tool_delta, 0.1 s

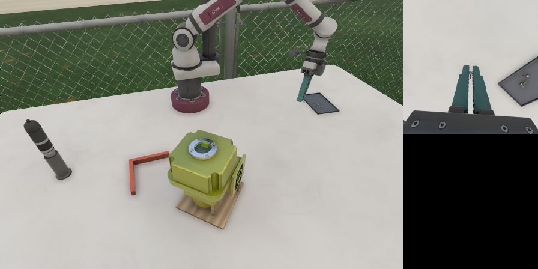R 365 480 753, -17 96 -21, 68 27 68, 6. Camera 561, -2 65 76, 100 4 0

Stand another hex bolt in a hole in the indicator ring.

R496442497514501485494
